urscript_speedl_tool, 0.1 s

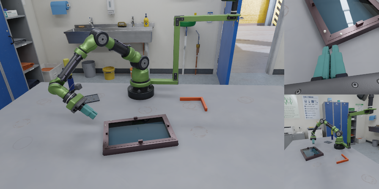R -255 511 815, 76 63 -18, -16 -9 -98, 6. Camera 581, -2 45 89, 100 4 0

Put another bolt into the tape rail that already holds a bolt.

speedl(in_tool([0.101, 0.156, 0.130, -0.02, 0.62, 0.18]), a=5)
rq_move(255)
